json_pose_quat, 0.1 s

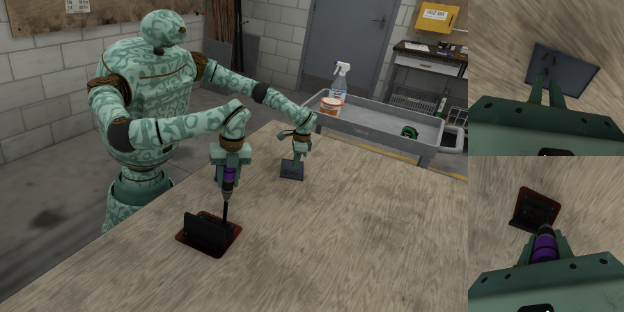R 604 -238 201, 1 0 -100, 75 66 0, 35. L 638 238 45, 0 0 -100, -48 88 0, 14. Base. Camera 1030 -970 784, -43 75 -50, 84 53 9
{"right": {"position": [0.604, -0.238, 0.201], "rotation": [0.004, 0.411, 0.912, 0.000], "gripper": 0.035}, "left": {"position": [0.638, 0.238, 0.045], "rotation": [0.001, -0.248, 0.969, 0.000], "gripper": 0.014}, "base": [0.000, 0.000, 0.000]}

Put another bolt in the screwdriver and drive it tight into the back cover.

{"right": {"position": [0.604, -0.238, 0.198], "rotation": [0.000, 0.411, 0.912, 0.002], "gripper": 0.025}}
